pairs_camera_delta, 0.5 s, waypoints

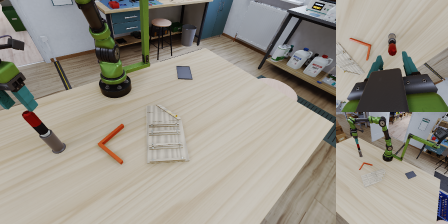R -415 -22 425, -7 67 74, -100 -9 -2, 55. Camera 584, 8 -66 -74

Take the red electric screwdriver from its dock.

position x=-8 y=+51 z=+57 rotation rx=+0.9 ry=-7.4 rz=-8.2 grip=-9
